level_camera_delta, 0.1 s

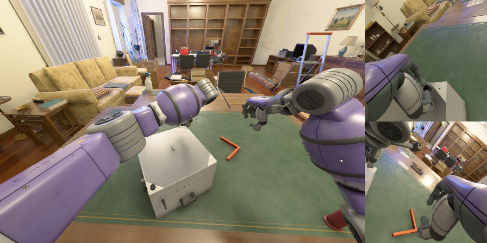R 238 257 359, 1 98 20, -13 -20 97, 15, tips 17 26 107, 17 68 108, 7 43 74, -10 40 66. L -4 351 463, 0 100 0, 84 0 -54, 3, tips 18 -33 106, 18 -58 108, 6 -45 64, -10 -42 57. Base. Head 3 35. Camera 570, 0 58 82, 100 0 0

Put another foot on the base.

R500500500500500500501t500499500i500499500m500500500r500500500 L502505505500500500497t500498498i500504498m500500500r500501501
